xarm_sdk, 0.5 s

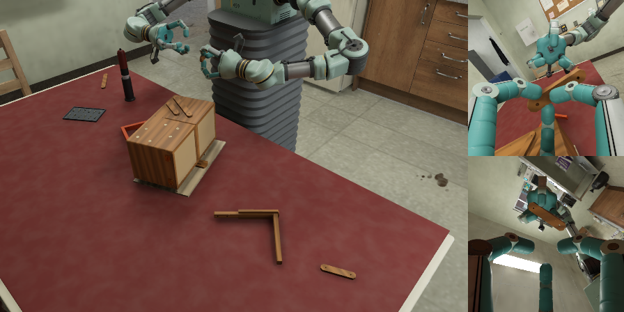R 445 33 340, -19 98 -1, -98 -19 -1, 34, tips 0 -25 133, 21 12 133, -22 12 133. L 454 125 318, 19 -98 3, -98 -19 4, 16, tips 0 14 129, 16 -5 131, -16 -6 131. Base. Camera 1268 1039 835, -57 -54 -61, -68 73 -1
right.set_servo_cartesian([445.1, 32.9, 339.5, -131.1, 89.1, -30.1])
right.set_gripper_position(201)
right.move_thumb(0.0, -25.0, 132.5)
right.move_index(21.2, 12.1, 132.8)
right.move_middle(-21.7, 12.5, 132.6)
left.set_servo_cartesian([454.2, 125.4, 318.1, 52.5, -87.3, 48.2])
left.set_gripper_position(95)
left.move_thumb(0.0, 14.0, 129.3)
left.move_index(16.1, -5.2, 130.8)
left.move_middle(-15.8, -5.9, 131.1)
base.move(0.0, 0.0, 0.0)

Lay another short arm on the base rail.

right.set_servo_cartesian([437.5, 96.6, 319.5, -154.2, 86.2, -53.6])
right.set_gripper_position(203)
right.move_thumb(0.0, -24.5, 132.5)
right.move_index(21.3, 12.0, 132.8)
right.move_middle(-21.5, 12.3, 132.4)
left.set_gripper_position(7)
left.move_thumb(0.0, 13.8, 129.3)
left.move_index(8.2, -4.7, 127.4)
left.move_middle(-8.1, -4.7, 127.3)
